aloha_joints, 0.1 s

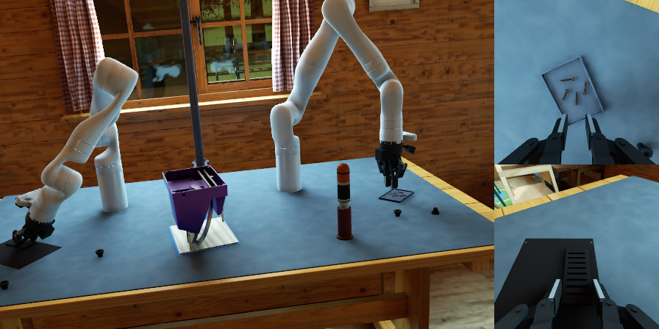R joints 21 59 42 115 8 37 -123, 340 -554 26, -41 -57 -71, -81 58 0, 43. L joints -45 32 14 118 -14 31 141, 279 643 64, 0 0 -100, 95 30 0, 26. Camera 1786 22 599, -96 8 -27, 11 99 -8
[-0.794, 0.559, 0.238, 2.059, -0.239, 0.549, 2.462, 0.30, 0.373, 1.032, 0.728, 2.001, 0.145, 0.645, -2.145, 0.50]

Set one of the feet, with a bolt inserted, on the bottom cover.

[-0.796, 0.563, 0.236, 2.059, -0.241, 0.546, 2.464, 0.25, 0.371, 1.037, 0.726, 2.000, 0.143, 0.640, -2.146, 0.39]
